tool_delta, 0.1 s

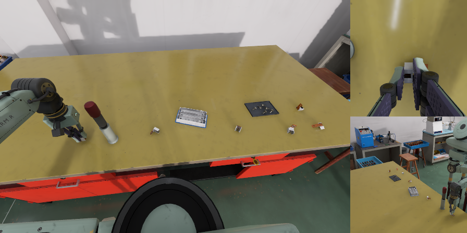R -401 503 310, -1 100 0, -95 -1 -31, 12. Base. Camera 555, 0 77 63, 100 0 0

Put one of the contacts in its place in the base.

R504497476501500500488
